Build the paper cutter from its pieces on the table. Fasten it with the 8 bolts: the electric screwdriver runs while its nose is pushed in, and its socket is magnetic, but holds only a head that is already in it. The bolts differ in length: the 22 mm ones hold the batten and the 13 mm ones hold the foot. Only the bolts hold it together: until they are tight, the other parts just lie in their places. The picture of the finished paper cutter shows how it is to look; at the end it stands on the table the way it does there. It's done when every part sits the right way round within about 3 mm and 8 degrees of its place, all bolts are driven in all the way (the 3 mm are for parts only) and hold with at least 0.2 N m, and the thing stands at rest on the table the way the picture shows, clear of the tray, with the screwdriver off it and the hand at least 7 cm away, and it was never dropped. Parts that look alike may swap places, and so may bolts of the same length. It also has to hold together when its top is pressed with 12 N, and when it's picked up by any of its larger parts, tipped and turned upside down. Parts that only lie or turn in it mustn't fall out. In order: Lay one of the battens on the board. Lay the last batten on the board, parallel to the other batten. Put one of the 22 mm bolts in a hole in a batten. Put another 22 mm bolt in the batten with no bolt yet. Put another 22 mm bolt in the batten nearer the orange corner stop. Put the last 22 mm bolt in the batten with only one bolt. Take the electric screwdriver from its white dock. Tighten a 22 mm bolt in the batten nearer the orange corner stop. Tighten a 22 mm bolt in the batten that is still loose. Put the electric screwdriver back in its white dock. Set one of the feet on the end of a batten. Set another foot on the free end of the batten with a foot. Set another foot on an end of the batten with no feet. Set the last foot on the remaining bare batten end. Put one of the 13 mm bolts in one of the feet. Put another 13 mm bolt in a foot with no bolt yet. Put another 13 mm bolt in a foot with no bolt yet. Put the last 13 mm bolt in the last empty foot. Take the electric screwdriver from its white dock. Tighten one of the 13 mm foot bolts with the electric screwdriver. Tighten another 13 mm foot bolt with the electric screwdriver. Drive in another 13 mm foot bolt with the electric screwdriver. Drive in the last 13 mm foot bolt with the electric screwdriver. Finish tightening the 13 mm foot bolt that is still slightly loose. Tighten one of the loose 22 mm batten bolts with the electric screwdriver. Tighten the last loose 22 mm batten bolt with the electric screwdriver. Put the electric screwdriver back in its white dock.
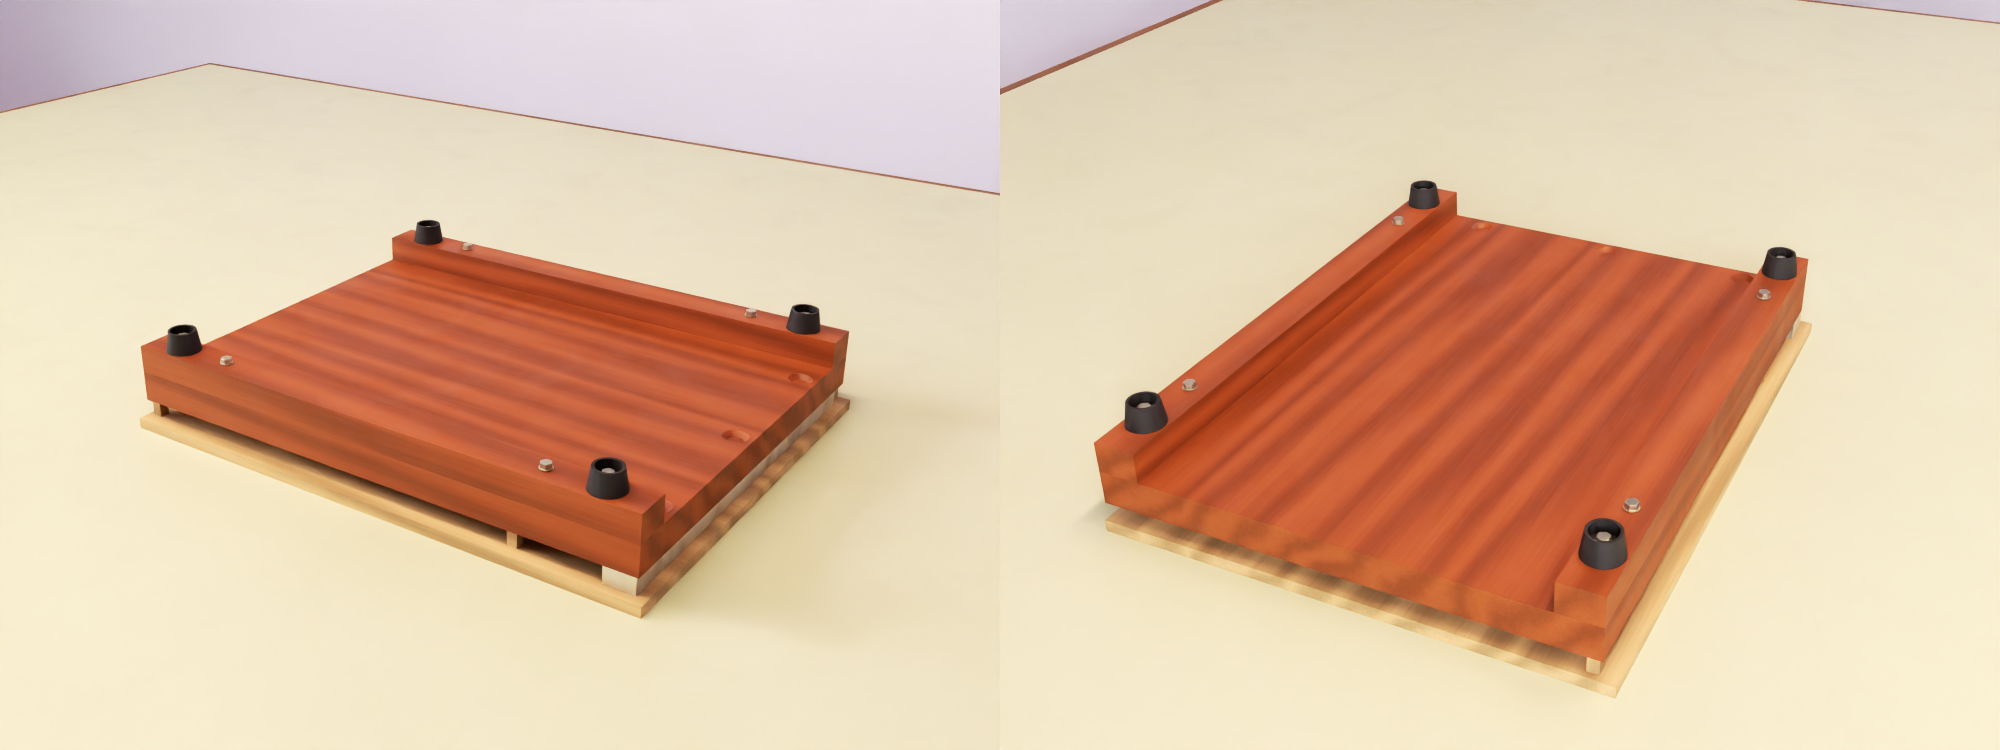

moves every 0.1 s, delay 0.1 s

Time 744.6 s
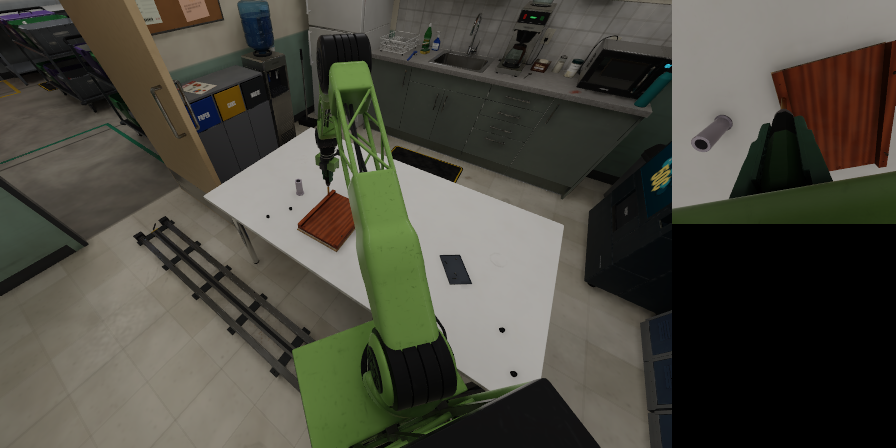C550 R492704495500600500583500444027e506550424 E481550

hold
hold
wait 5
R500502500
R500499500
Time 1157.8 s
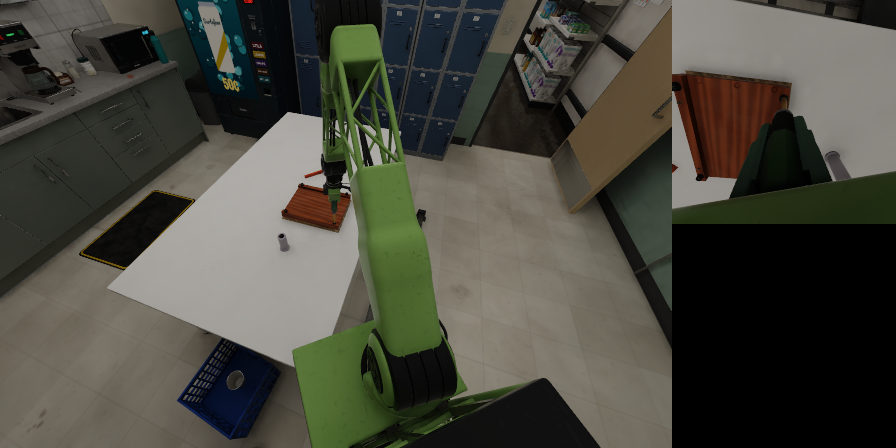C550 R499702444499600500505500400027e507529411 E481550

hold
R501500500
R501498500
R501495499
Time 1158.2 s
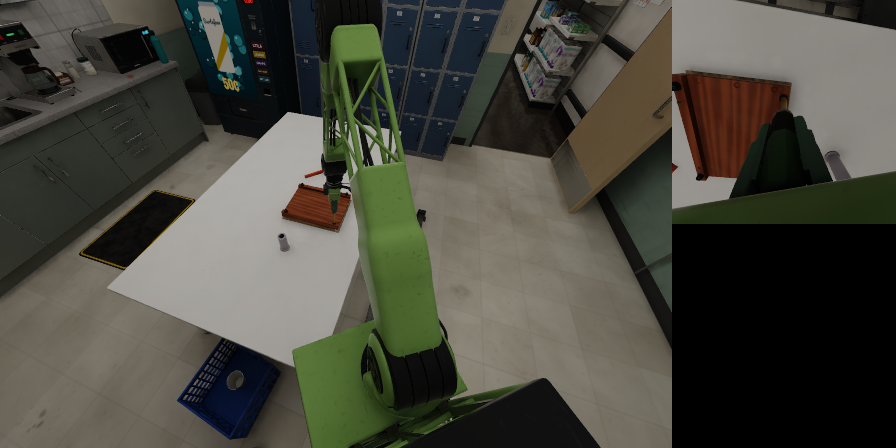C550 R499702444499600500505500400027e507528410 E481550

R501491499
R501485499
R500481500
R500482500
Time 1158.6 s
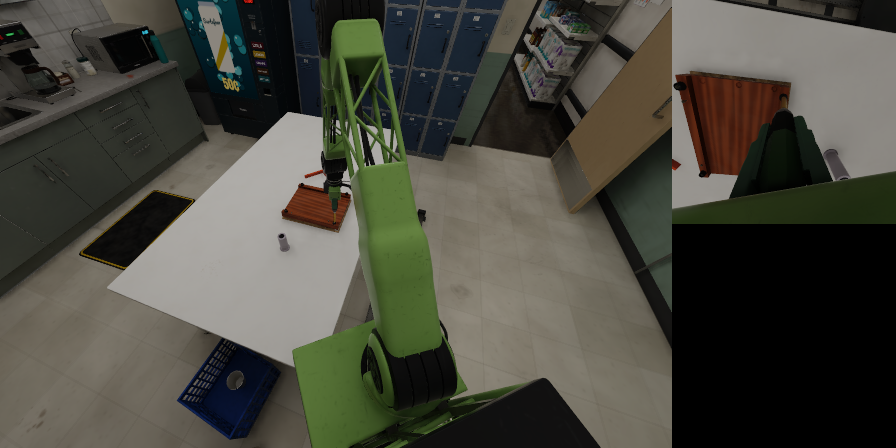C550 R500697444500600500505500400027e508524407 E481550

R500484500
R500490500
hold
R500500501
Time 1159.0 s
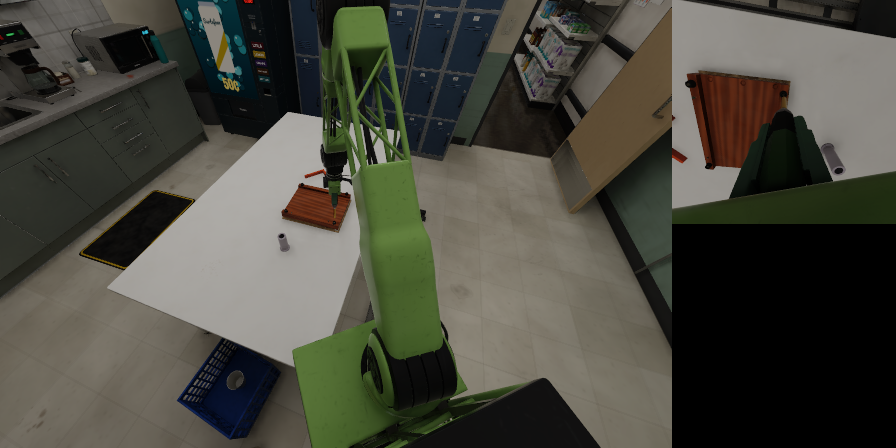C550 R500692444500600500505500400027e508520404 E481550

hold
hold
hold
hold
hold
R500499500
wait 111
R501498502
R503496508
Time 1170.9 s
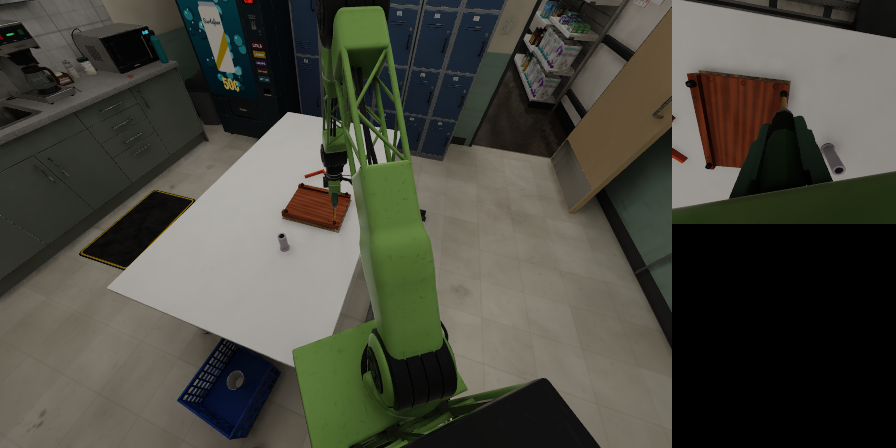C550 R500692444500600500505500400027e509520404 E481550

R506493518501500500500
R509490531
R512489540501501500500
R514492546
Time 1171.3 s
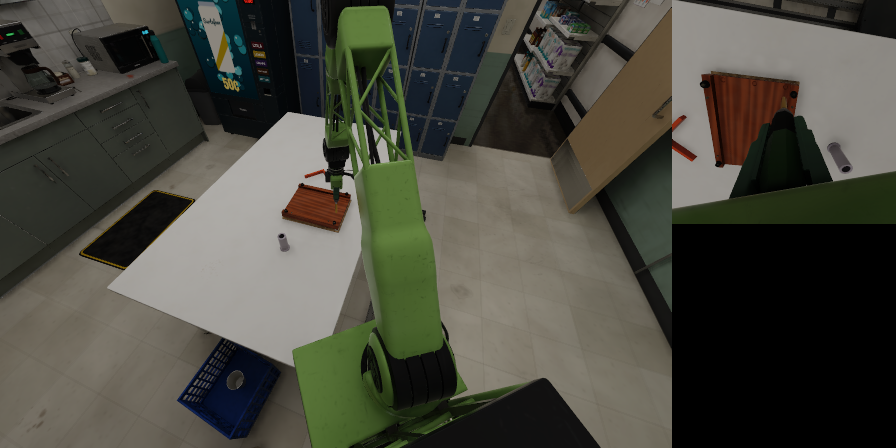C550 R503688455500600501505501400027e513521406 E481550

R515495548
R514498548
R514501546
R515505546
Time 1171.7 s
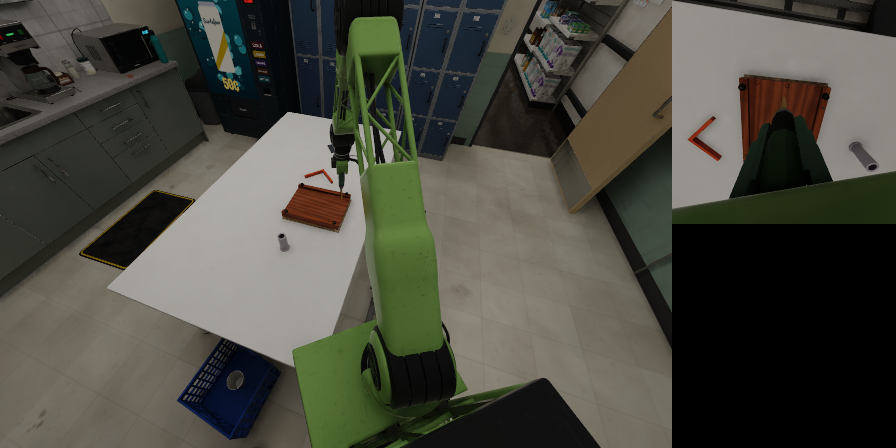C550 R511687478500600501505501400027e519529413 E481550

R514508543500501500500
R513513535
R510515525500500500500
R507514513
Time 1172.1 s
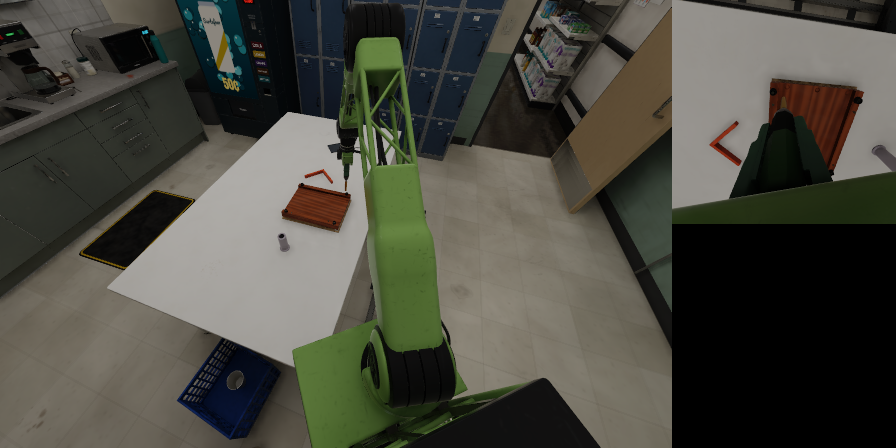C550 R516692493500600500504500400027e523540421 E481550

R504511504
R502505500
R501502499
hold
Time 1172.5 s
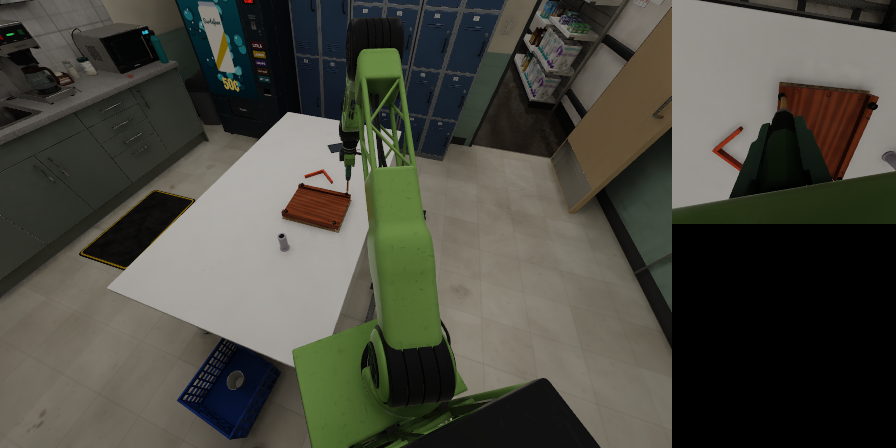C550 R517696495500600500504500400027e524543422 E481550

hold
hold
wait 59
R500500501500497500500
R499502502500492500500
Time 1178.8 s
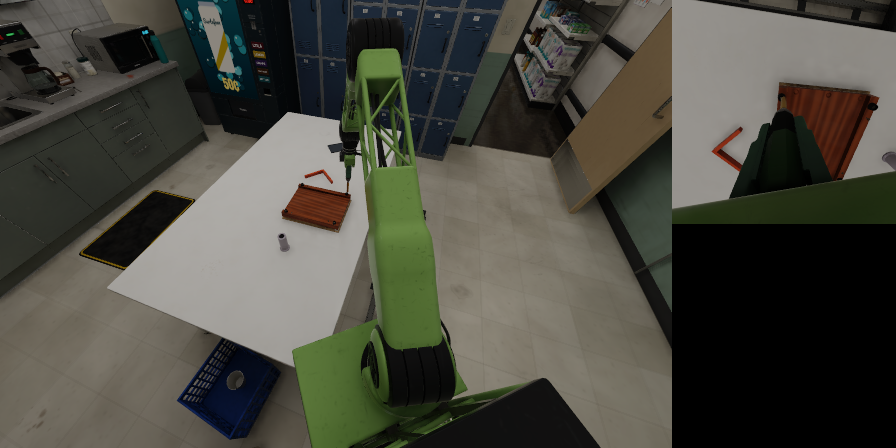C550 R518696495500600500506500400027e524543423 E481550

R498504502500488500500
R497505503500486500500
R498505503500488500500
R500504501500493500500
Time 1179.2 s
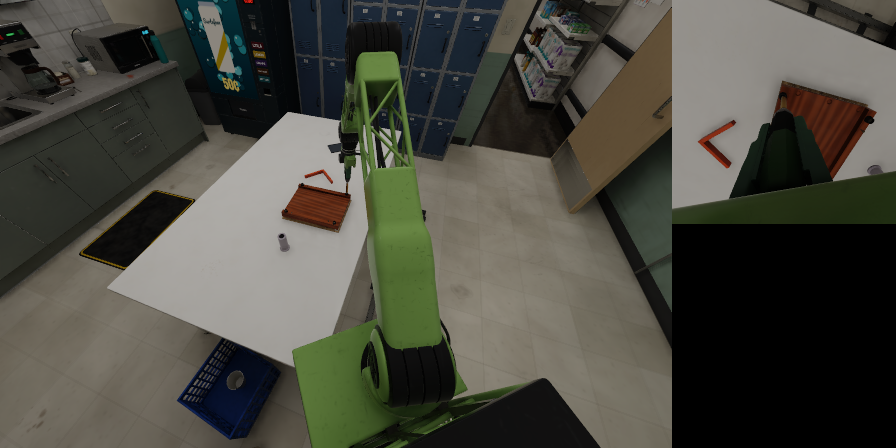C550 R517699496500600500526500403027e523545424 E481550

R501502500
R500501501
R500501501
hold
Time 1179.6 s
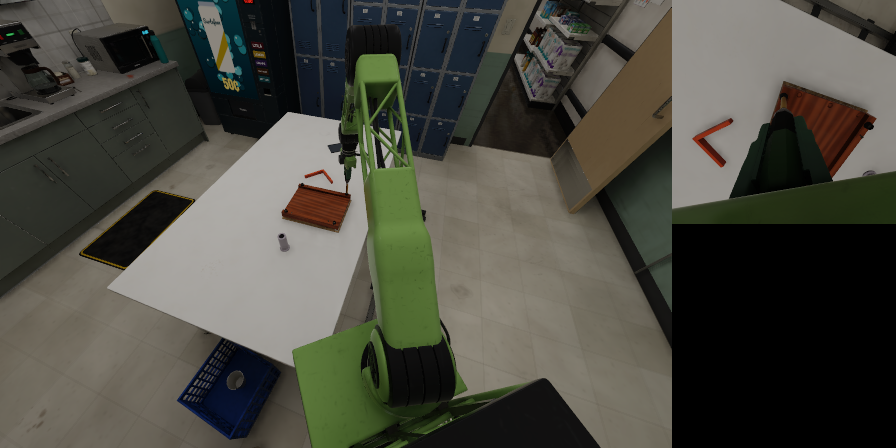C550 R517700496500600500527500404027e523546424 E481550

R501500499
hold
hold
hold
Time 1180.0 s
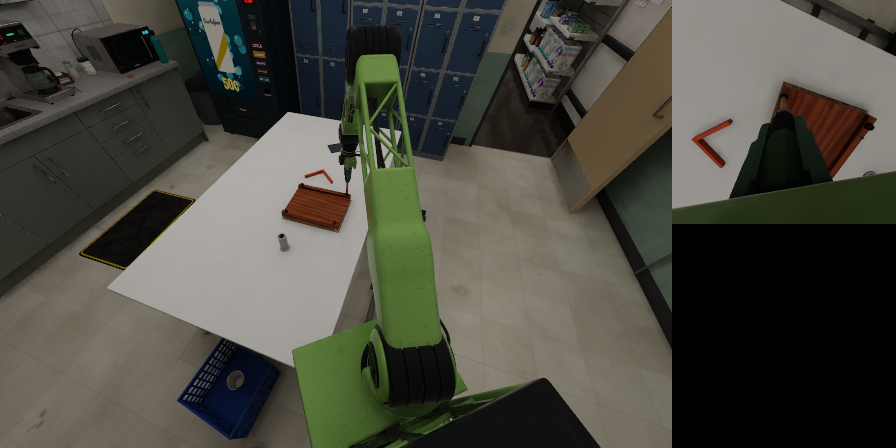C550 R517700496500600500526500404027e523546425 E481550

hold
hold
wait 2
R499499500
R499500499
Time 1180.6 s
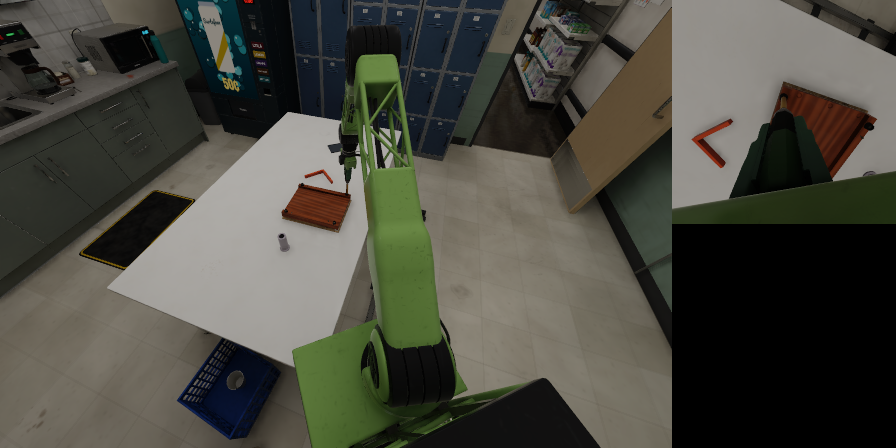C550 R517700496500600500526500404027e523546425 E481550

R499500499
R499501499
R500502499
R500503499
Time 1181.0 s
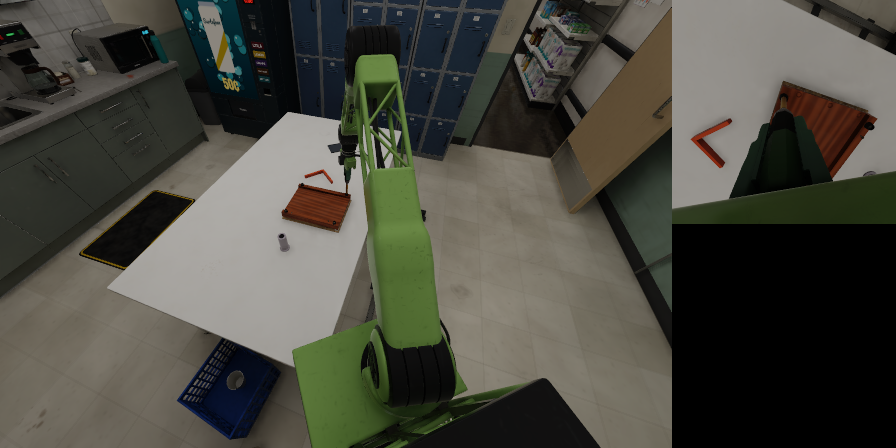C550 R517700496500600500526500404027e523546425 E481550

R500506499
R500506500
R500505500
hold
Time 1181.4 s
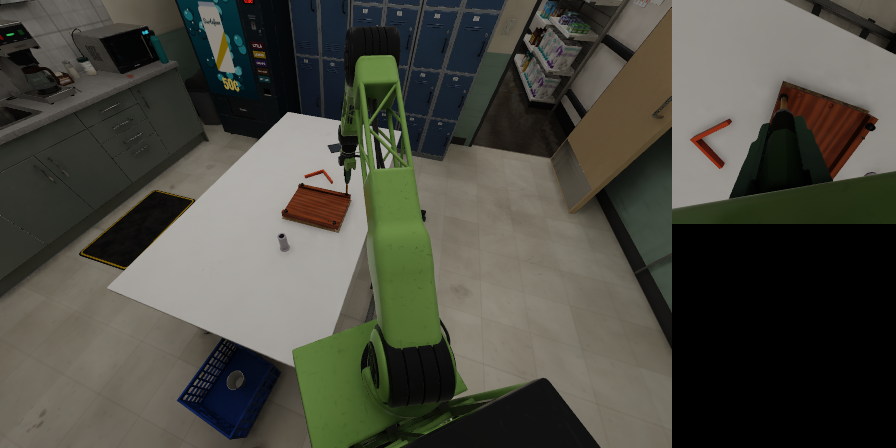C550 R516701496500600500526500404027e523547425 E481550

hold
hold
R499504500
hold
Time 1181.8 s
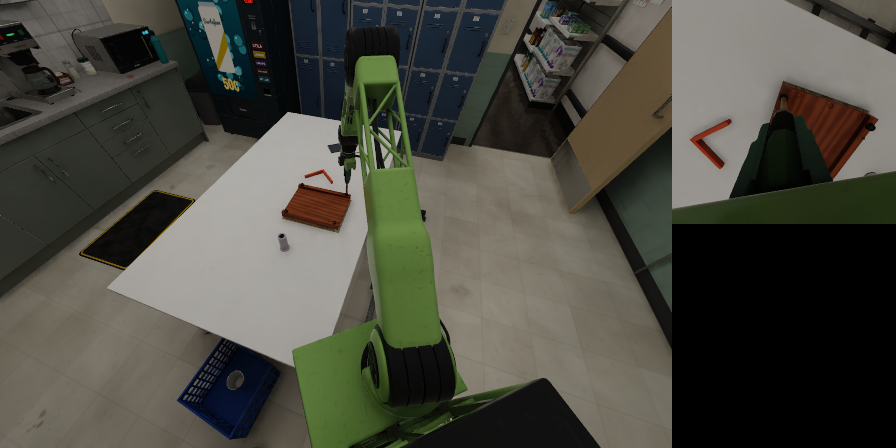C550 R516701496500600500526500404027e523547425 E481550

hold
hold
R500504500
hold
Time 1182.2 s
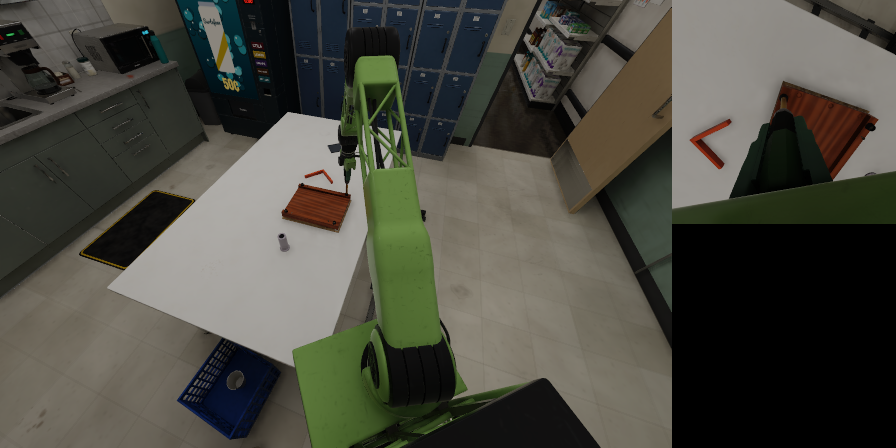C550 R516701496500600500527500404027e523547425 E481550

hold
hold
R500504500
hold
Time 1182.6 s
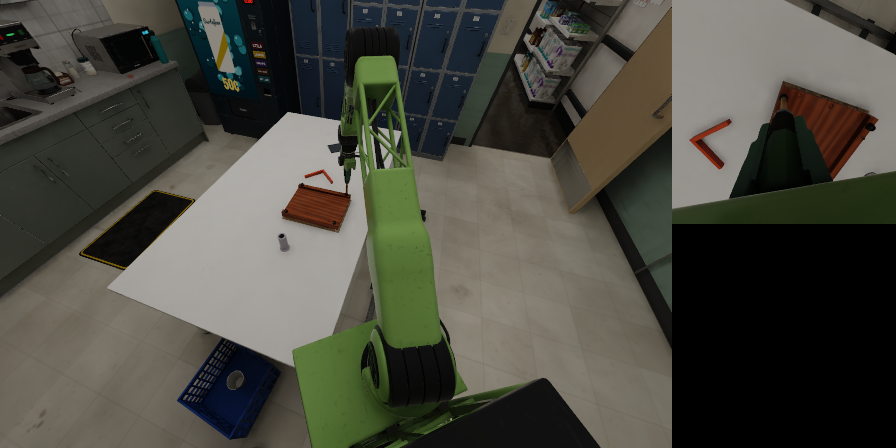C550 R516701496500600500527500404027e523547425 E481550

R500504499
hold
R500504499
hold
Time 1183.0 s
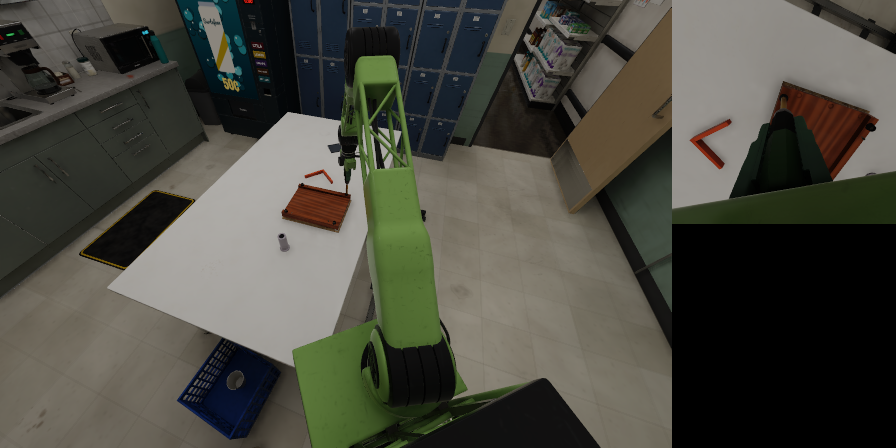C550 R516702496500600500527500404027e523547425 E481550

hold
hold
R500505500
hold
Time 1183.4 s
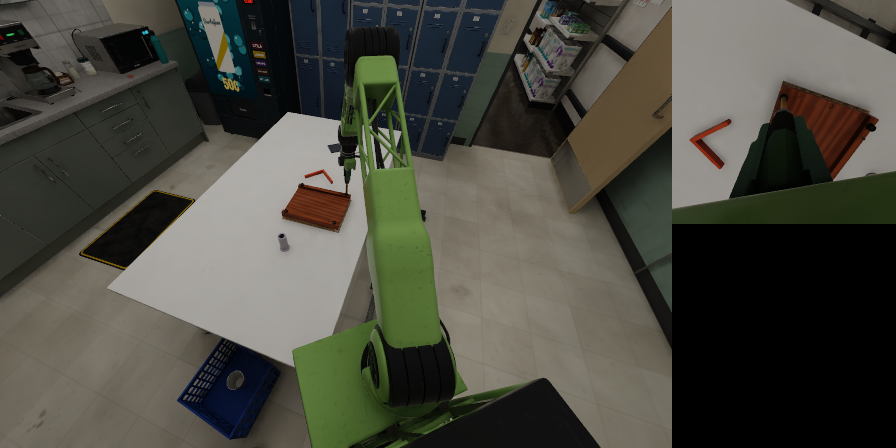C550 R516702496500600500527500404027e523547425 E481550

R500505500
R500504499
hold
R500505499
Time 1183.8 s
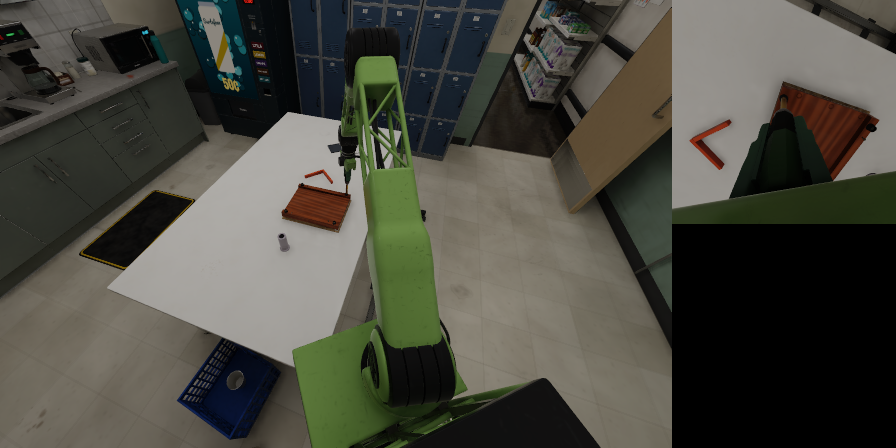C550 R517702496500600500526500404027e523547425 E481550

R500505500
hold
hold
hold
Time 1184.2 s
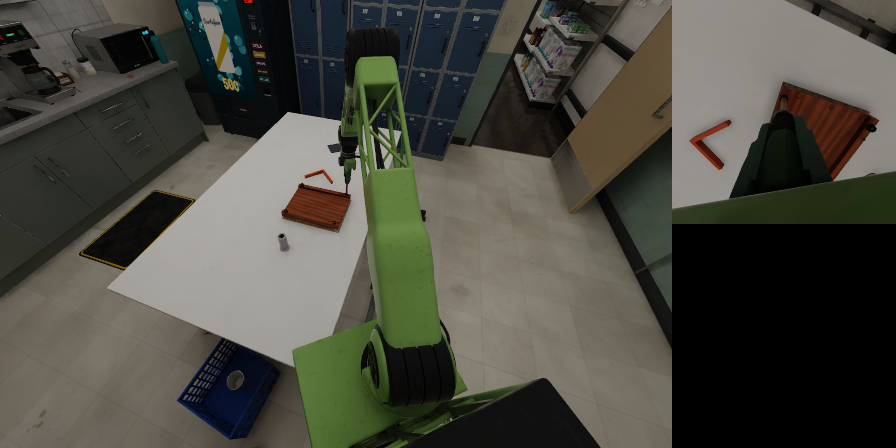C550 R517702496500600500526500404027e523548425 E481550

R500505500
hold
R499505499
hold
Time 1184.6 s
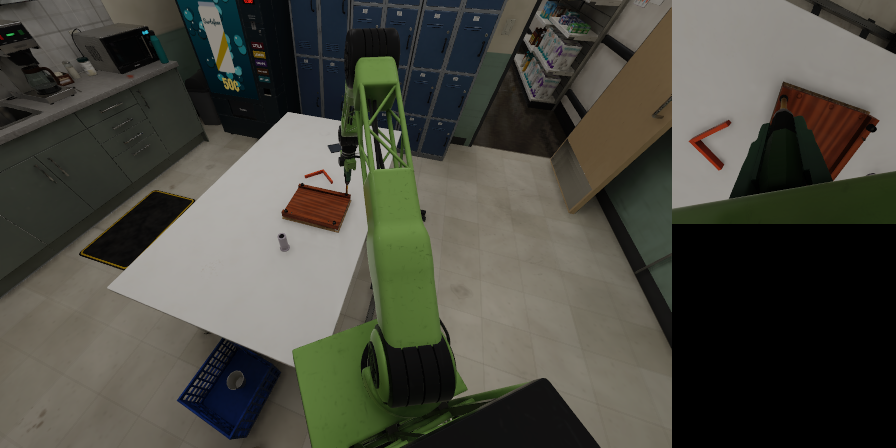C550 R517702496500600500526500404027e523548425 E481550

hold
hold
hold
hold
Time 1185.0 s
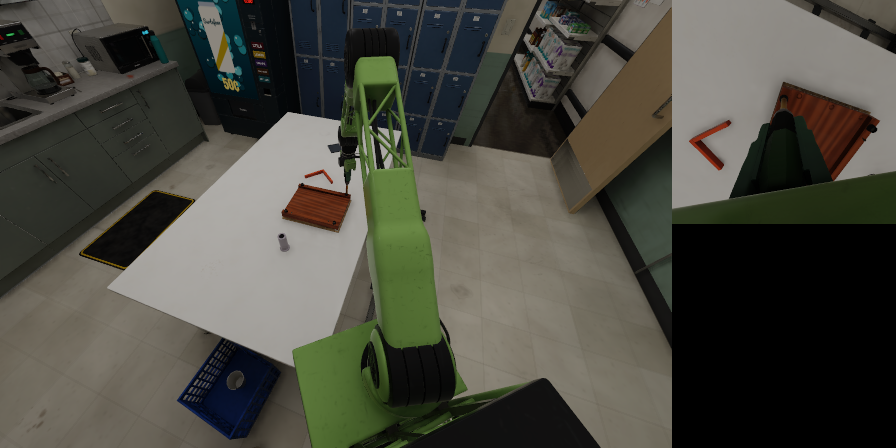C550 R517702496500600500527500404027e523548425 E481550

hold
hold
hold
hold
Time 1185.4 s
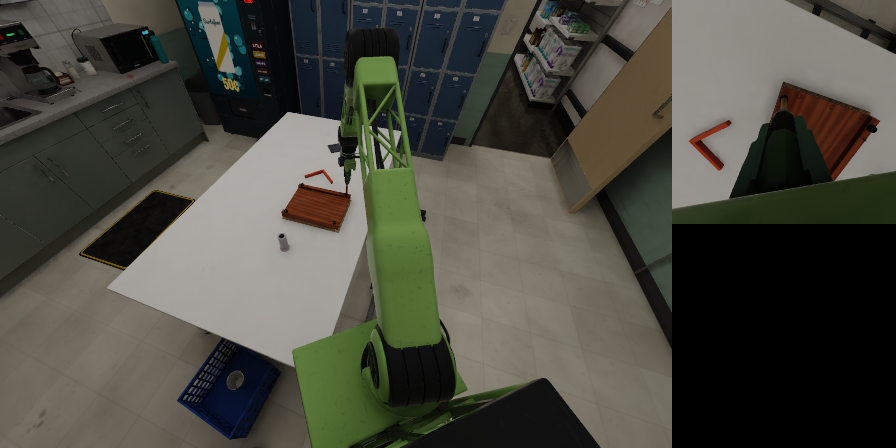C550 R517702496500600500527500404027e523548425 E481550

hold
hold
hold
R500504500
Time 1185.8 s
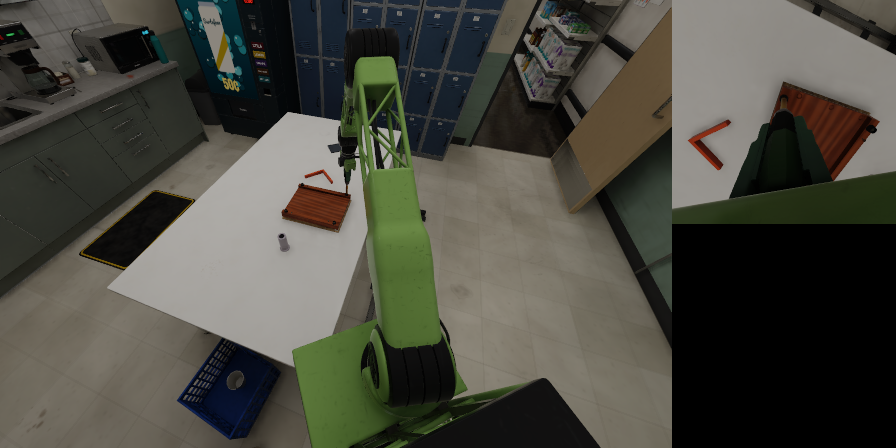C550 R517702496500600500527500404027e523548425 E481550

hold
hold
hold
hold
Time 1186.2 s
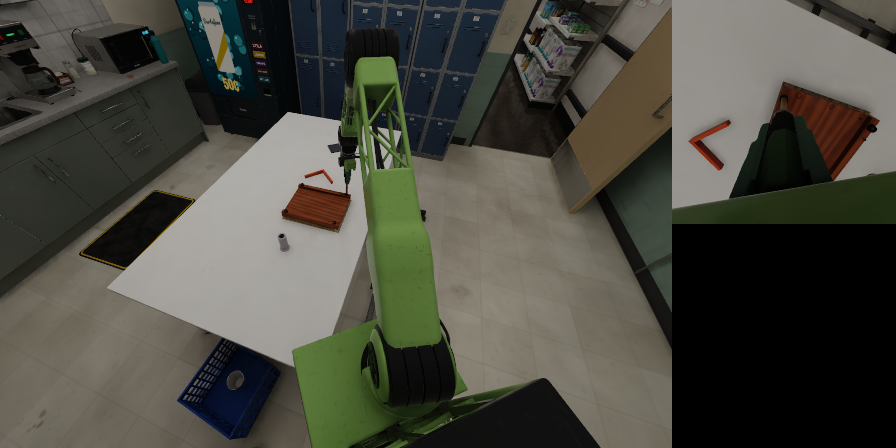C550 R517702496500600500527500404027e523548426 E481550

hold
hold
hold
hold
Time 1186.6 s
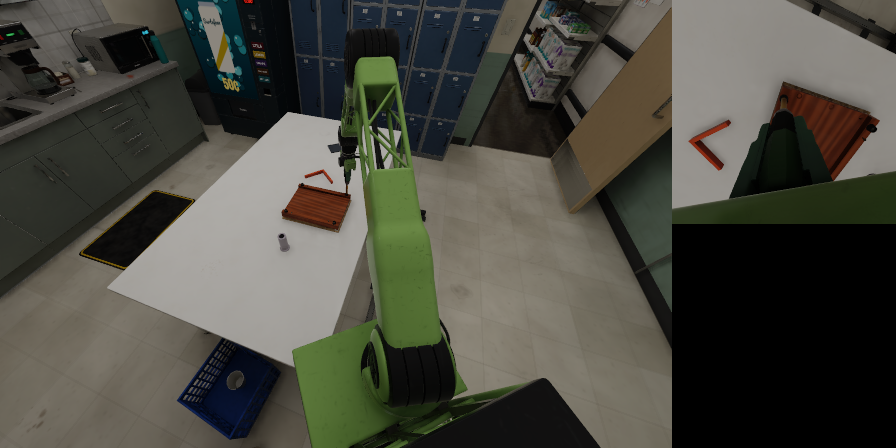C550 R517702496500600500527500404027e523548426 E481550

hold
hold
hold
hold
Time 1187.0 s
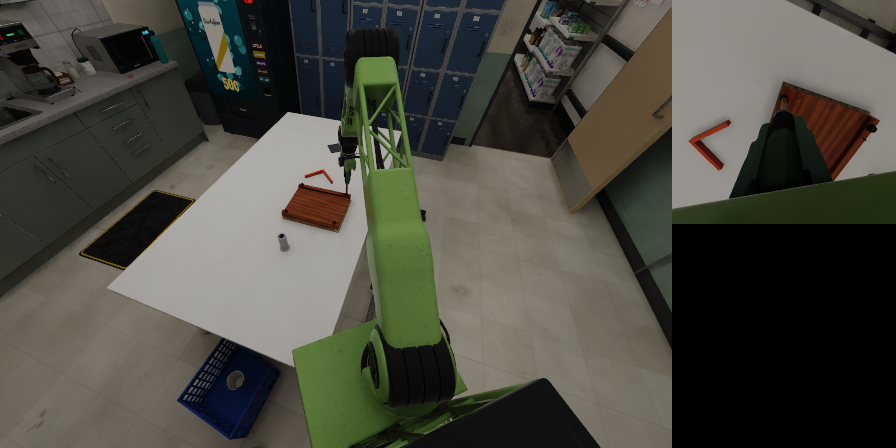C550 R517702496500600500527500404027e523548426 E481550

R499502500
R499499500
R500496499
R500494499
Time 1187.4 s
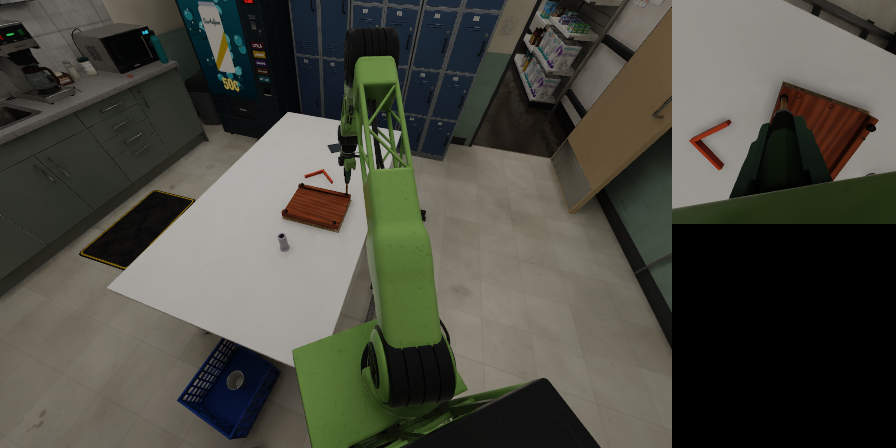C550 R517701496500600500527500404027e523547425 E481550

R500486499
R500480500
R500480501
R500484501
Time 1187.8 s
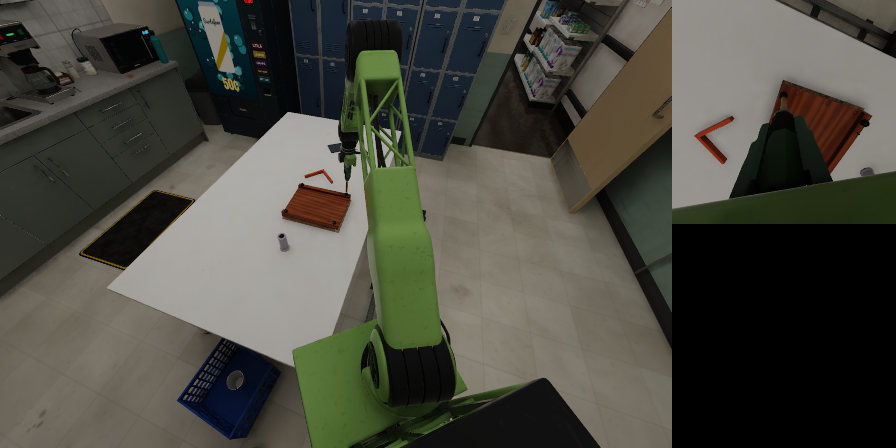C550 R517694496500600500526500404027e523542422 E481550

R500491500
hold
hold
hold
hold
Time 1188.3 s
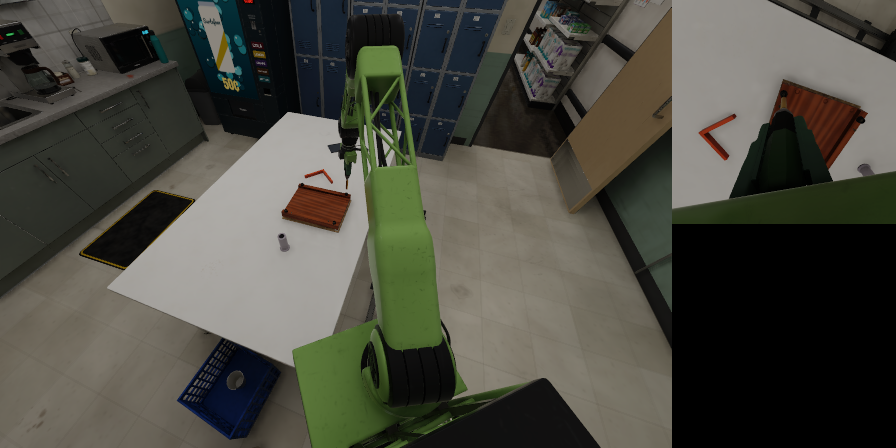C550 R517692496500600500526500404027e523541421 E481550

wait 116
R499498497
R497495490500502500500
R494491480501504500500
R490489466501505500500
R486489456500507500500
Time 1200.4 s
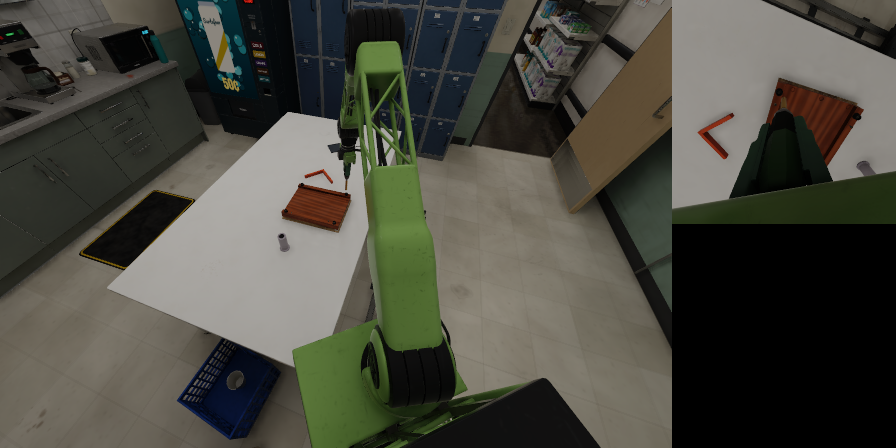C550 R515690489500600501523501403027e521534416 E481550

R484491451500508500500
R484495449500508500500
R483499449500508500500
R483502450499508500500
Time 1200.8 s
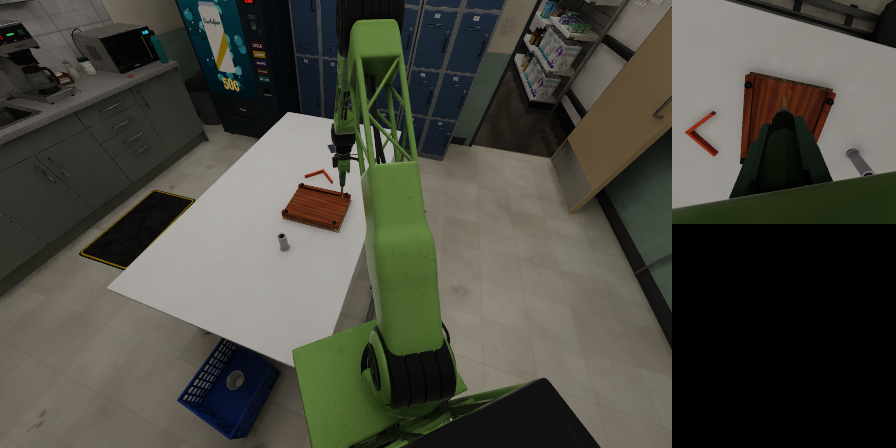C550 R506687465500600502509502400027e515523408 E481550

R484507452498507500500
R487511458498506500500
R491515468498505500500
R495516479499503500500
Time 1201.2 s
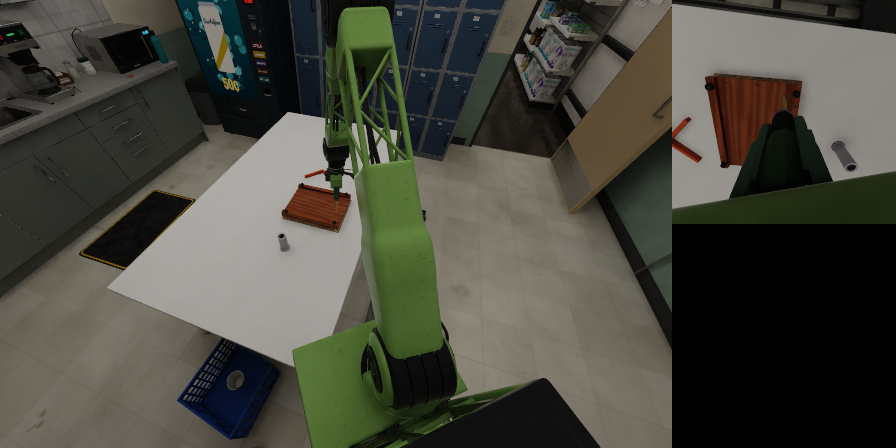C550 R501691448500600501500501400027e509521405 E481550

R499513489
R502509496
R502505499
R501503500
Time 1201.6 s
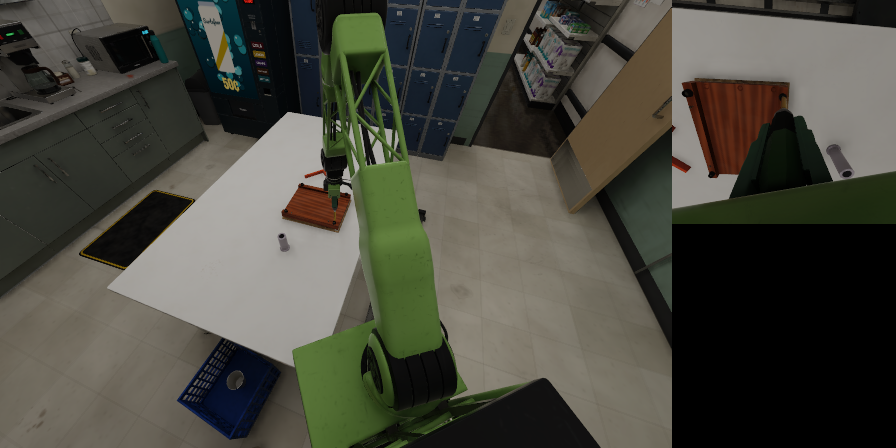C550 R500697443500600500498500400027e508524407 E481550

hold
hold
hold
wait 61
R499501500
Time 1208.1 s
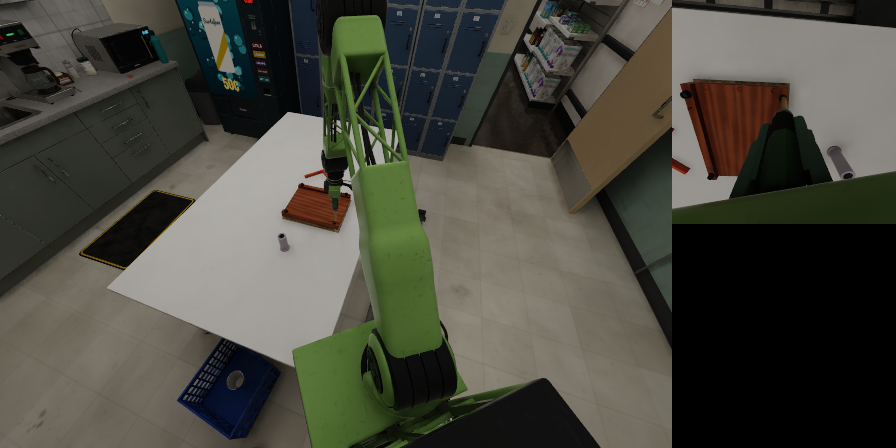C550 R500697443500600500498500400027e508525407 E481550

R498503501
R497504502
R497505501
R498505501
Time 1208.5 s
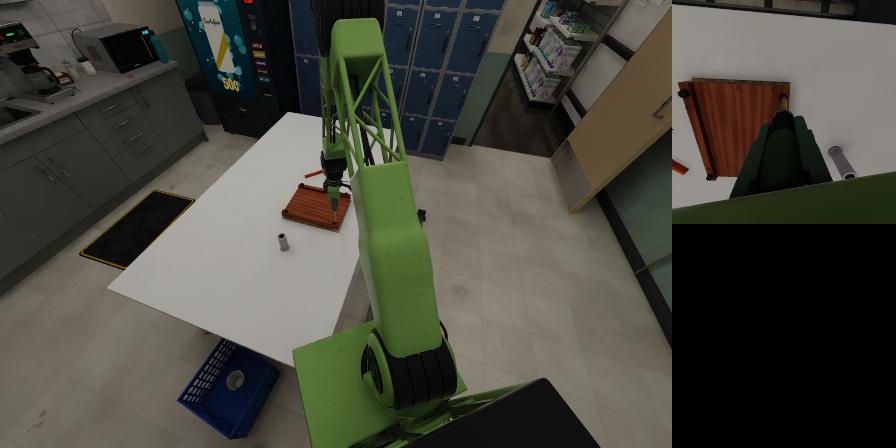C550 R499699444500600500498500400027e507526408 E481550

R499503500
R500502500
R500502500
hold
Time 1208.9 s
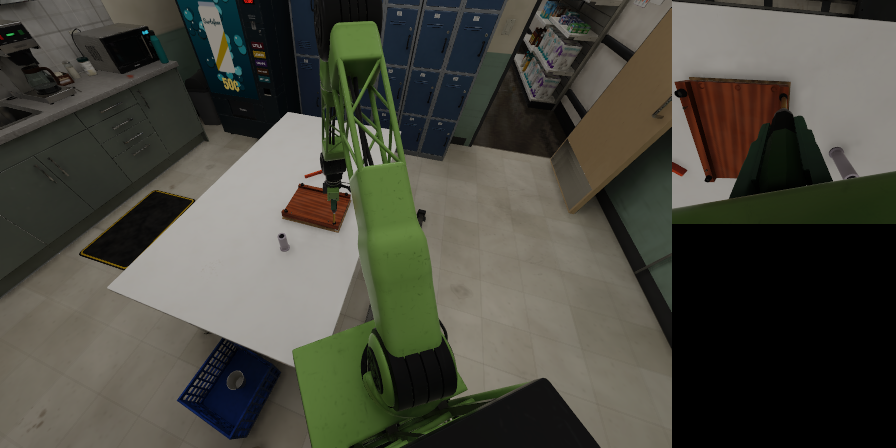C550 R499701444500600500499500400027e507527409 E481550

R500502500
hold
hold
hold
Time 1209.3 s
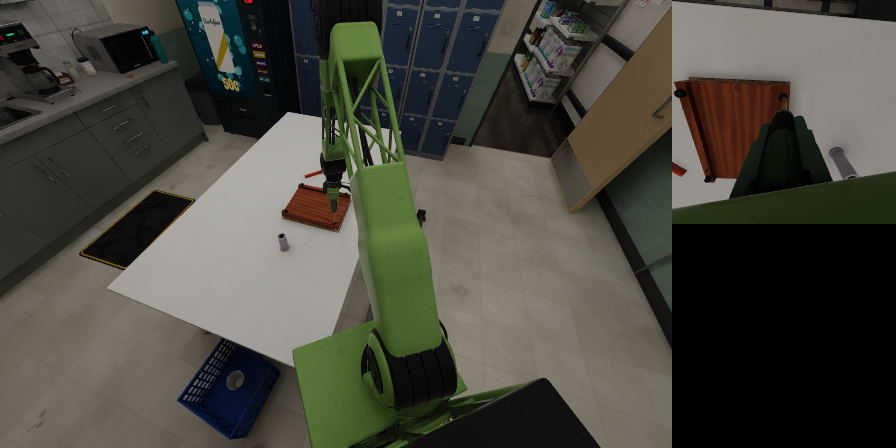C550 R499701444500600500499500400027e507527409 E481550

hold
hold
hold
R501502500
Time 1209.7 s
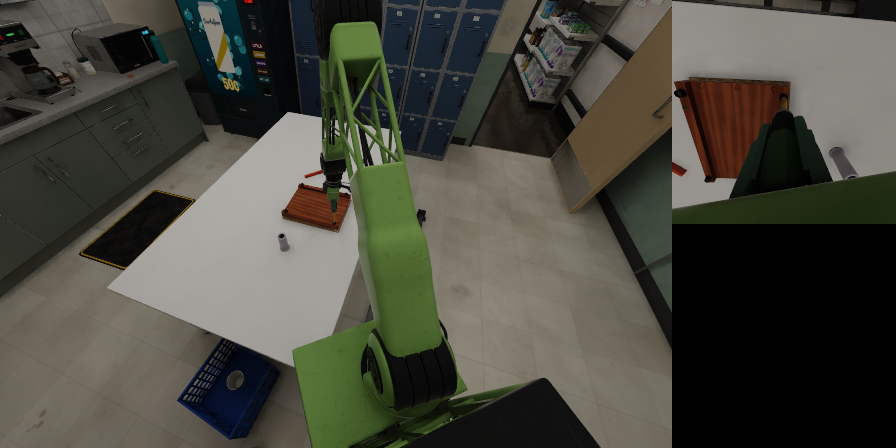C550 R499701444500600500499500400027e507527409 E481550

R501503500
R501505500
R501506500
R500507501
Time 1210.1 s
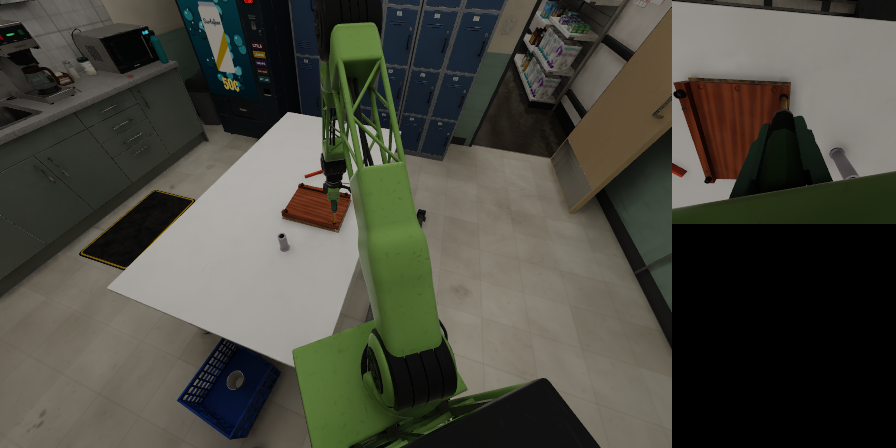C550 R499702444500600500498500400027e507528410 E481550

R500505500
R501504500
hold
R500504500
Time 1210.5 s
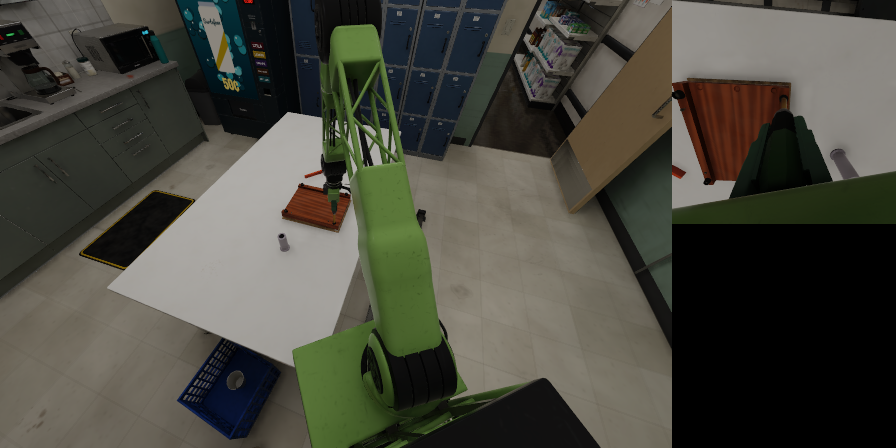C550 R500703444500600500499500400027e507529411 E481550

hold
hold
hold
hold
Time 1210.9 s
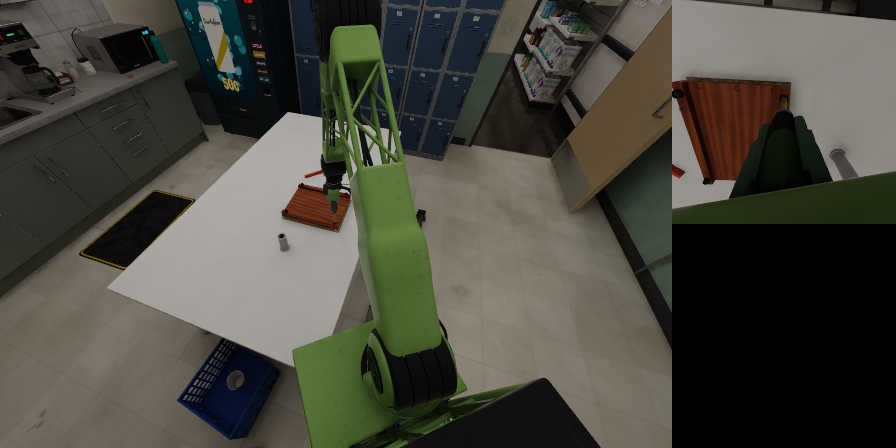C550 R499703445500600500498500400027e507529411 E481550

hold
hold
hold
hold
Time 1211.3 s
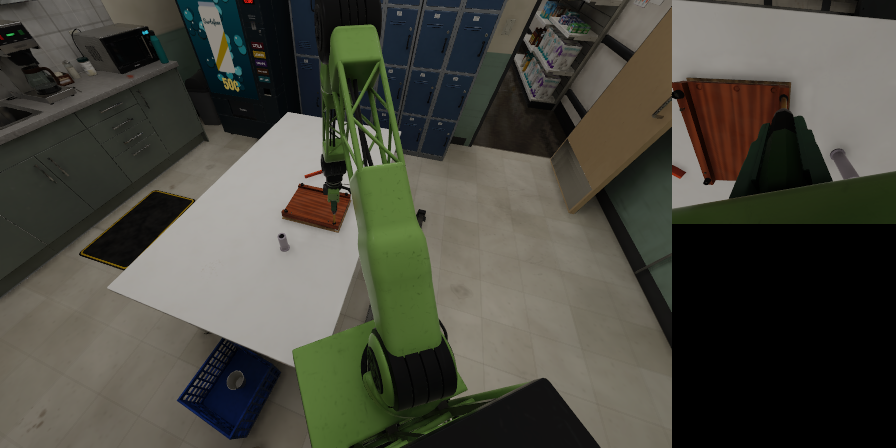C550 R499703445500600500499500400027e507529411 E481550

hold
hold
hold
hold
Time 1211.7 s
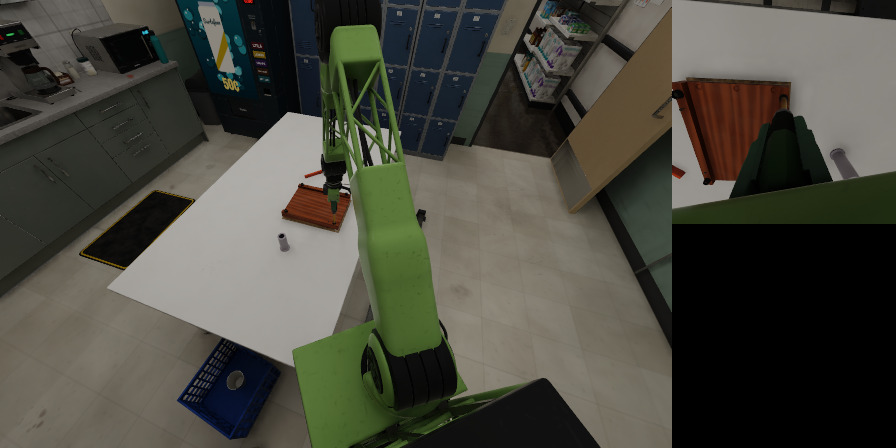C550 R499703445500600500498500400027e507529411 E481550

hold
hold
hold
R500501500
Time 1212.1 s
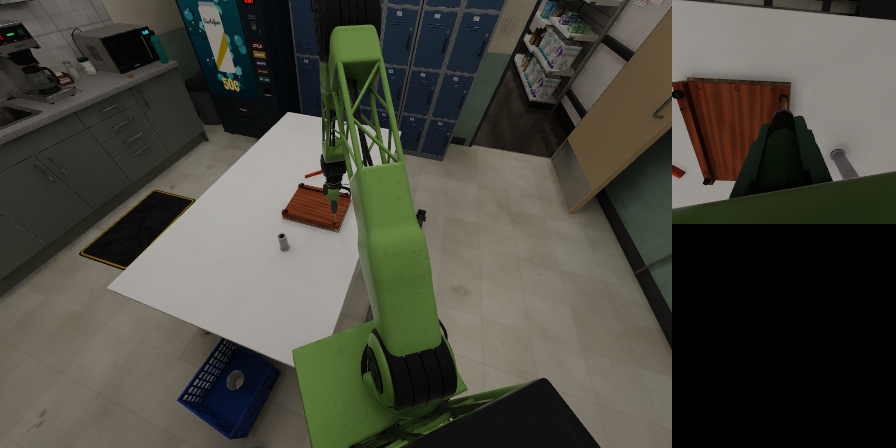C550 R499703444500600500498500400027e507529411 E481550

R500498500
R500495500
R500492500
R501484500
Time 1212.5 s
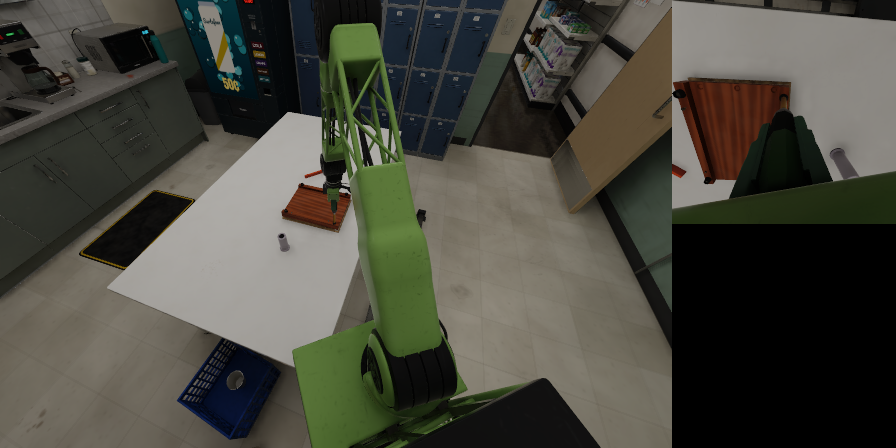C550 R499700444500600500499500400027e507527409 E481550

R501480500
R500482500
R499485500
R500490500
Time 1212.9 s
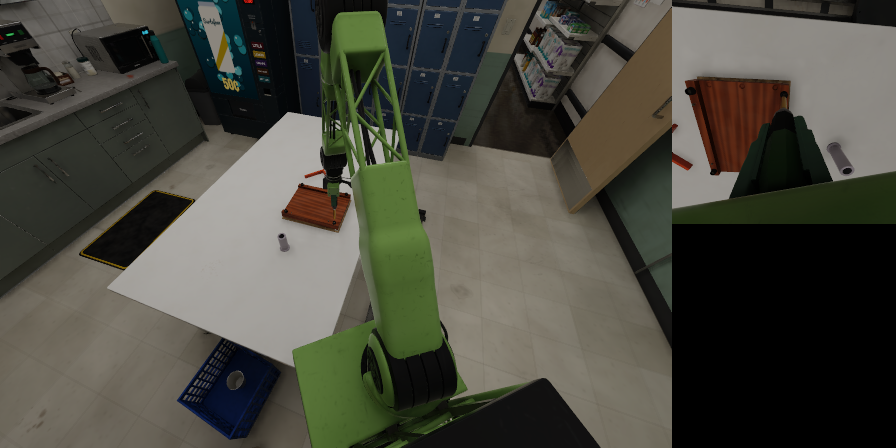C550 R499692444500600500499500400027e508521405 E481550

hold
R500500500
hold
hold
